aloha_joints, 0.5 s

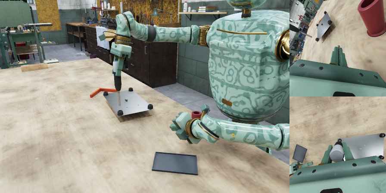R joints 104 33 -76 81 116 -115 84, 638 -200 1004, 27 0 -96, 0 -100 0, 31. L joints 46 33 -44 90 124 -72 70, 510 53 820, -2 -91 -42, -46 38 -80, 2. Torso joints 239. Base. Camera 958 655 1251, -44 -82 -37, -88 48 -2
[0.808, 0.573, -0.765, 1.574, 2.156, -1.262, 1.214, 0.02, 1.818, 0.576, -1.333, 1.412, 2.027, -2.015, 1.472, 0.28, 0.239, 0.000, 0.000, 0.000]

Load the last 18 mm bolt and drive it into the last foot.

[0.761, 0.534, -0.826, 1.488, 2.462, -1.114, 1.755, 0.03, 1.819, 0.575, -1.333, 1.411, 2.029, -2.017, 1.472, 0.00, 0.239, 0.000, 0.000, 0.000]
